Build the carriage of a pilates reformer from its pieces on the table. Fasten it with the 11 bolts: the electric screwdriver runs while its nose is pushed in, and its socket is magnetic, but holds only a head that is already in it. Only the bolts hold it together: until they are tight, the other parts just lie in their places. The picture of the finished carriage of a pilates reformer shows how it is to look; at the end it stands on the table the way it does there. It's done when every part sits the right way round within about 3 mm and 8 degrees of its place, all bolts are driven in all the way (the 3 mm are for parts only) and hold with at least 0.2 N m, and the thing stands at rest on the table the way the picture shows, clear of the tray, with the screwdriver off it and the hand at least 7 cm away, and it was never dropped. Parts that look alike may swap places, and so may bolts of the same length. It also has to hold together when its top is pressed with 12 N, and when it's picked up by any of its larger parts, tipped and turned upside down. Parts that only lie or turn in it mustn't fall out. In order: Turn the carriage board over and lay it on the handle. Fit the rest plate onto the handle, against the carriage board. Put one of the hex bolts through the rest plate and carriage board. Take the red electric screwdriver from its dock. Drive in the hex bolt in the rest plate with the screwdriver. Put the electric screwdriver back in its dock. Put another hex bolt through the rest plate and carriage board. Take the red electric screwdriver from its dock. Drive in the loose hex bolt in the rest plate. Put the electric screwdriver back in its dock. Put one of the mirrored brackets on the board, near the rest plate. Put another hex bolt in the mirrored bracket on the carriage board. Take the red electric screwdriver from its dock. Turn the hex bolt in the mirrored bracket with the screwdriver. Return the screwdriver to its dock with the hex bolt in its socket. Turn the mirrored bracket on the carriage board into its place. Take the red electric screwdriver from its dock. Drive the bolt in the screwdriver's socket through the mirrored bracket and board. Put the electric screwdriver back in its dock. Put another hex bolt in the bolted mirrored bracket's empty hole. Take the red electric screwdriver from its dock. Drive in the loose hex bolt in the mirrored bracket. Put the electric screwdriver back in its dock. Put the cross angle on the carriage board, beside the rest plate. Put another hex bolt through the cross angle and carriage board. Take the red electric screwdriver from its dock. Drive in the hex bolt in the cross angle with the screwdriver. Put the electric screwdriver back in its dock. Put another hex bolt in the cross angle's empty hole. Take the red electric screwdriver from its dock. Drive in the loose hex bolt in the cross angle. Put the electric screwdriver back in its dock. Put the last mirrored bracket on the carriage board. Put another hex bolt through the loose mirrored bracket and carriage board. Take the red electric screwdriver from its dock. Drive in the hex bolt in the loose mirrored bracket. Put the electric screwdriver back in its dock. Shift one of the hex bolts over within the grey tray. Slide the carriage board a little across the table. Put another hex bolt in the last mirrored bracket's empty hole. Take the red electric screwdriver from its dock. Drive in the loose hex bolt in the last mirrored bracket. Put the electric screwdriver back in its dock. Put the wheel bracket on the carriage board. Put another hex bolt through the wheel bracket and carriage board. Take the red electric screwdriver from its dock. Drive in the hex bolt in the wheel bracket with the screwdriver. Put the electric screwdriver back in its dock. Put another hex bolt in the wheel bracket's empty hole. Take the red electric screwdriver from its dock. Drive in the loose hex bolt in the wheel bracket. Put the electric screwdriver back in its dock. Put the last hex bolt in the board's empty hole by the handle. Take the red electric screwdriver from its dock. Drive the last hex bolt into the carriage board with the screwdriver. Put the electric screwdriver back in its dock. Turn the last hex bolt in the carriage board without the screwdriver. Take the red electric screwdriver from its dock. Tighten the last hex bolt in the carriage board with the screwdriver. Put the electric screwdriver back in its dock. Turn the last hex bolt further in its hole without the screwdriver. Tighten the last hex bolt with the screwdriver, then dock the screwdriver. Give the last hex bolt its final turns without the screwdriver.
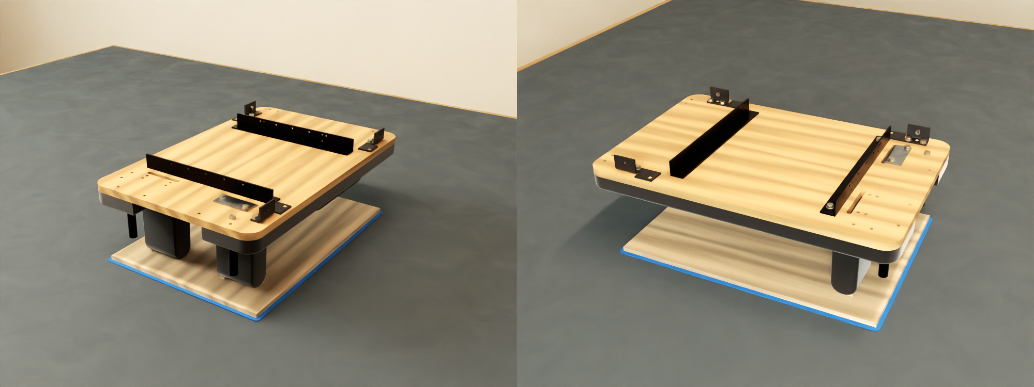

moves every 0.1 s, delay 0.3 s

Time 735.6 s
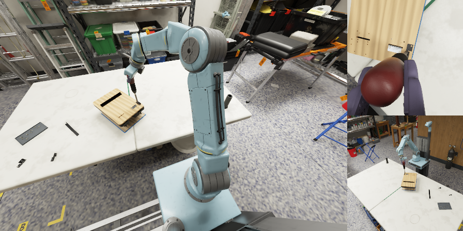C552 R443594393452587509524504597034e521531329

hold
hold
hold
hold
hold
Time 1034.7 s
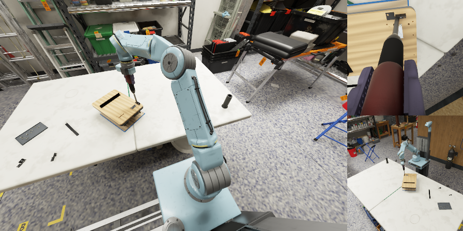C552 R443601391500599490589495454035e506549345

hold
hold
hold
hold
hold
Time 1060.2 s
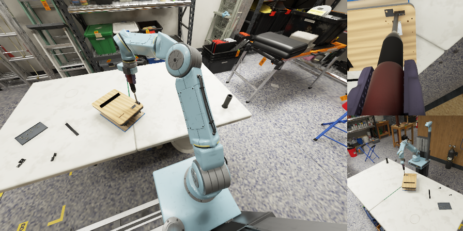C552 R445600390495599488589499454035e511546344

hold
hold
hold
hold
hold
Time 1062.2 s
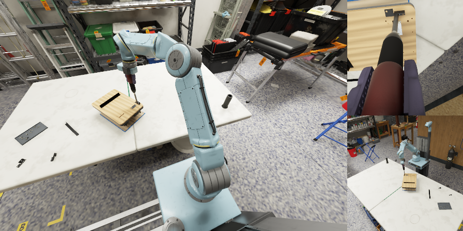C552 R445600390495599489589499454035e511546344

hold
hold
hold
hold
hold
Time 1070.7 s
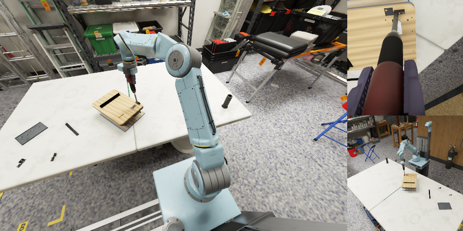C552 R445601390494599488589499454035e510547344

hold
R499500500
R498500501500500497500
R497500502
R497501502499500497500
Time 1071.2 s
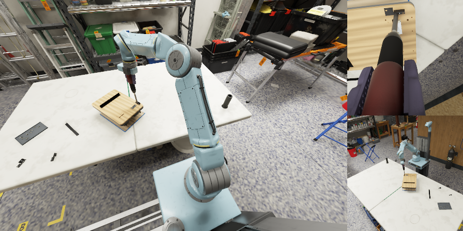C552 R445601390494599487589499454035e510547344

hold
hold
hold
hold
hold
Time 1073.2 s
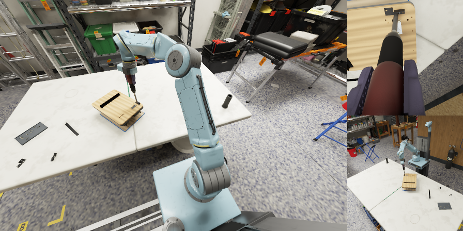C552 R445601390495599488589499454035e510547344

hold
hold
hold
hold
hold
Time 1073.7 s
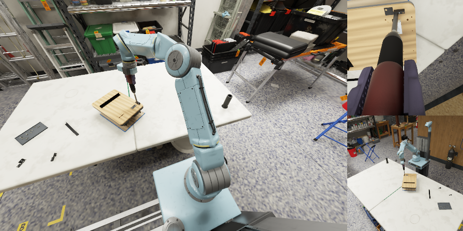C552 R445601390495599488589499454035e510546344

hold
hold
hold
hold
hold
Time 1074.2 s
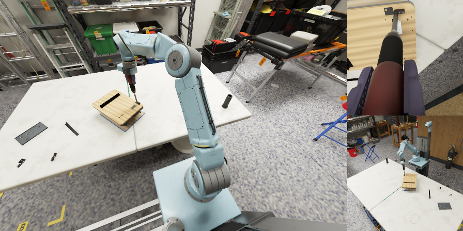C552 R445601390495599488589499454035e510547344

hold
hold
hold
hold
hold
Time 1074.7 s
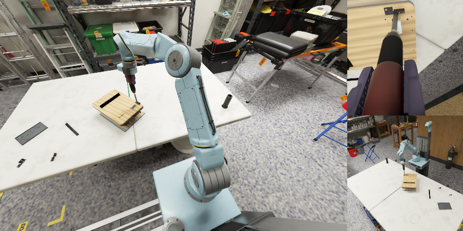C552 R445601390494599487589499454035e510547344

hold
hold
hold
hold
hold
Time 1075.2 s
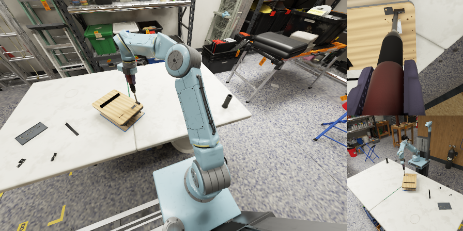C552 R445601390494599487589499454035e510547344

hold
hold
hold
hold
hold
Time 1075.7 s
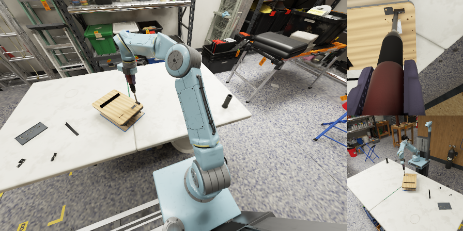C552 R445601390494599487589499454035e510547344

hold
hold
hold
hold
hold
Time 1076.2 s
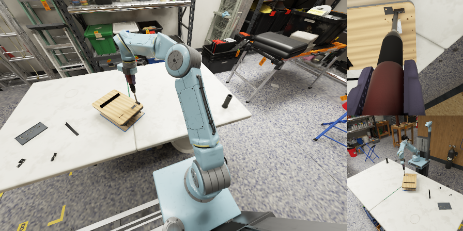C552 R445601390494599487589499454035e510547344

R501501501501500499514
R501501501501500499512
R500501500
hold
hold
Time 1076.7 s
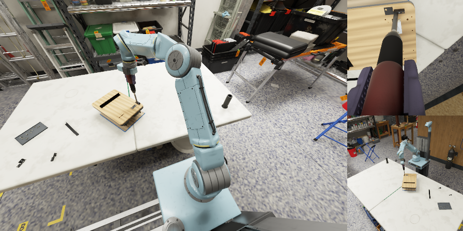C552 R445601390494599488589499454042e510547344

R501499500
R502498499
R503496499
R502495499
R500497500
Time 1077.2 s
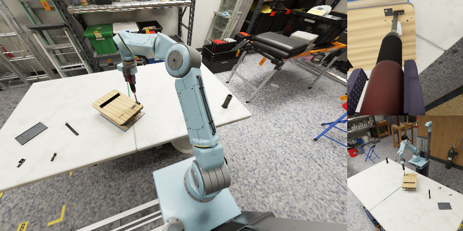C552 R445601390495599488589499454047e510546344

hold
hold
hold
hold
hold
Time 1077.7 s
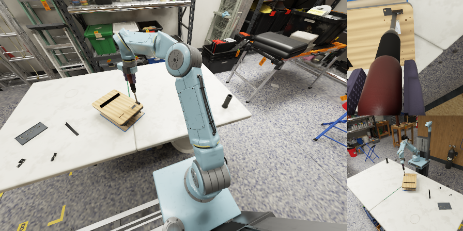C552 R446599390495599488589499454047e510546343

hold
hold
hold
hold
hold
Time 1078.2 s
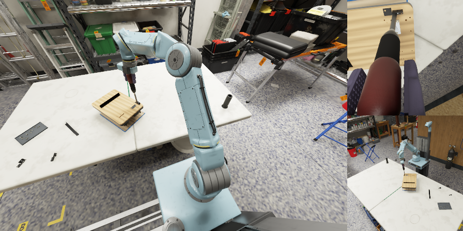C552 R446599390495599488589499454047e510546343

hold
hold
hold
hold
hold
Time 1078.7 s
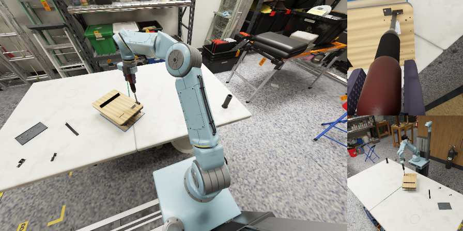C552 R446599390495599488589499454047e510546343

hold
hold
hold
hold
hold
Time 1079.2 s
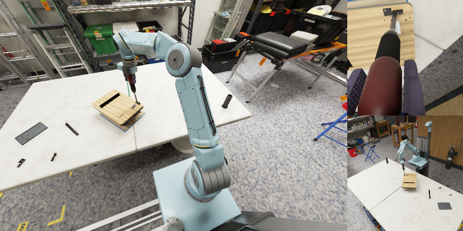C552 R446599390495599488589499454047e510546343

hold
hold
hold
hold
hold
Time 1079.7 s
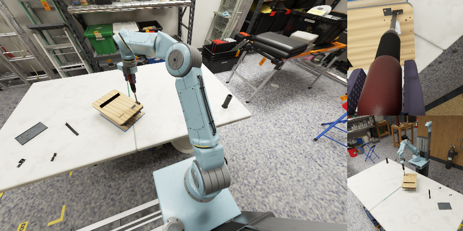C552 R446599390495599488589499454047e510546343

hold
hold
hold
hold
R500500501501498500500
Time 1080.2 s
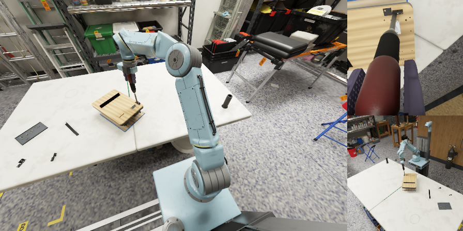C552 R446599390495599488589499454047e510546343

R501501501501496499500
R500501501501496499500
R500501502501496499500
R500500501501496499500
R500500501501497500500
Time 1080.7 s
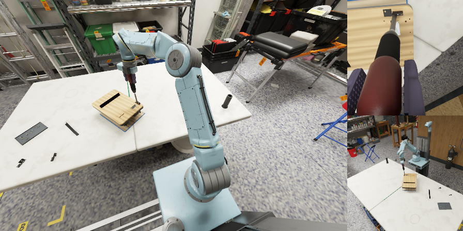C552 R446599390496599489591499458047e510546343

R500500501501498500500
hold
hold
hold
hold
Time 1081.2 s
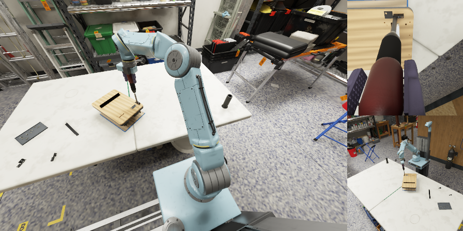C552 R446600391498600491593499463047e509546343

hold
hold
hold
hold
hold
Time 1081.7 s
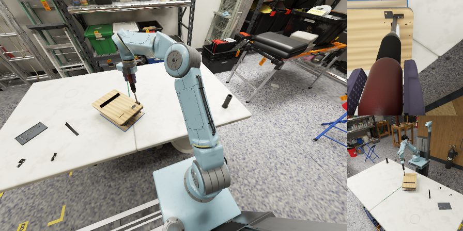C552 R446600391498600491593499463047e509546343

hold
hold
hold
hold
hold
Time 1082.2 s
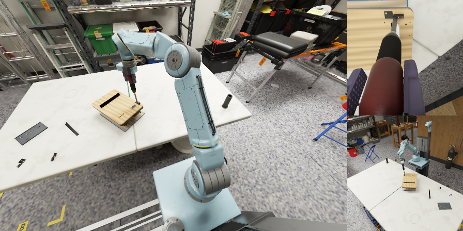C552 R446599391498600491593499463047e509546343

hold
hold
R500501500
R500502500
hold
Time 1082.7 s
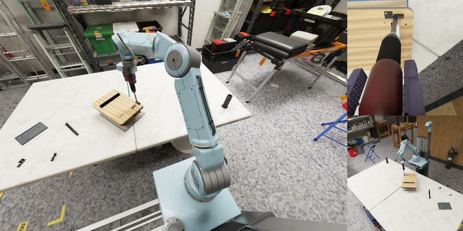C552 R446600391498600491593499463047e509546343

R500501501
R500501501
R500501501
R501501501499500501500
R501502501
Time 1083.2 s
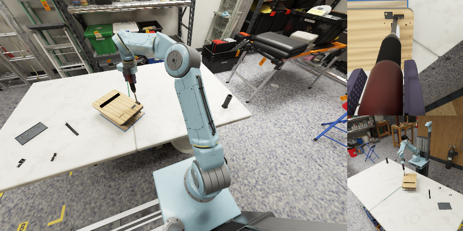C552 R446600391498600491593499463047e509546344

hold
hold
hold
hold
hold
